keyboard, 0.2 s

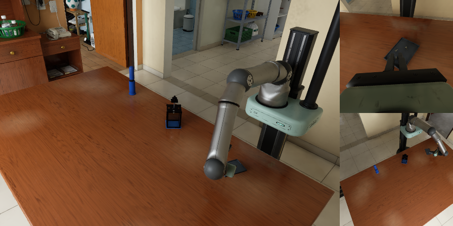R 273 809 884, 39 57 72, 88 0 -47, 11. Base. Camera 848, 2 53 85, 100 -4 0

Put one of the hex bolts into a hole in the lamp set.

> d2 f8 w3
